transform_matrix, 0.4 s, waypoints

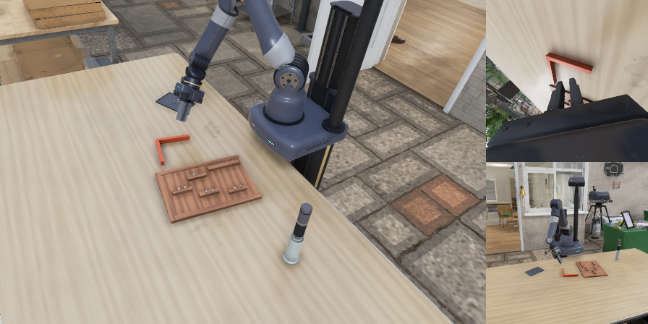R 407 -182 854, 51 31 -80, -83 -7 -55, 13. Base. Camera 844 817 1641, -44 -59 -68, -84 54 8
matrix: 0.230 -0.831 0.506 0.407 -0.947 -0.072 0.313 -0.182 -0.224 -0.551 -0.804 0.854; gripper: 0.013
base: 0.000 0.000 0.000

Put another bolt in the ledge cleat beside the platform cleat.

matrix: 0.601 -0.711 0.365 0.386 -0.799 -0.547 0.251 -0.265 0.021 -0.443 -0.896 0.839
